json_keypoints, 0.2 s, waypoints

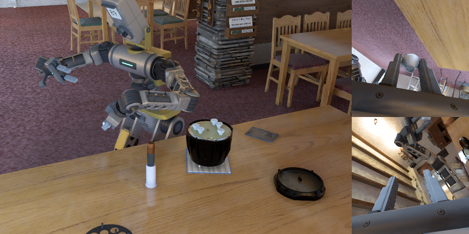R 449 18 391, 0 100 1, -50 0 -87, 46. L 492 291 275, -3 -70 -71, 90 29 -33, 31. Base. Camera 1393 1399 991, -69 -58 -44, -65 76 2
{"right": {"points": [449.7, -102.1, 390.4, 465.5, 17.7, 419.8, 433.0, 18.1, 362.8]}, "left": {"points": [496.2, 375.5, 360.0, 514.9, 298.4, 266.5, 469.4, 283.7, 283.2]}, "base": [0.0, 0.0, 0.000]}

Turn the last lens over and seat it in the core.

{"right": {"points": [450.8, -97.9, 389.2, 466.9, 21.9, 418.5, 434.3, 22.3, 361.6]}, "left": {"points": [494.3, 340.0, 376.4, 499.5, 247.0, 300.1, 481.6, 242.0, 307.5]}, "base": [-0.6, 0.0, 0.000]}
